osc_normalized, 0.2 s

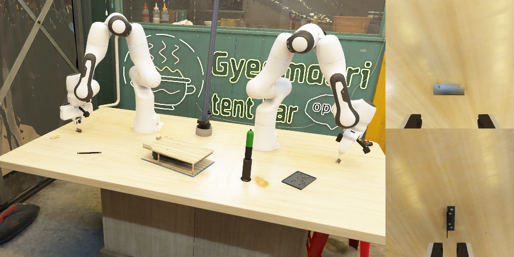R 244 -711 63, 0 0 -100, 94 -34 0, 16. L 128 758 58, -8 -25 -97, 95 -30 0, 64. Camera 1814 463 717, -90 -27 -34, -29 96 3

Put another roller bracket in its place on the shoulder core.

[-0.002, 0.003, -0.036, 0.000, 0.000, 0.000, 0.61, 0.000, 0.000, 0.000, 0.000, 0.000, 0.000, -0.60]
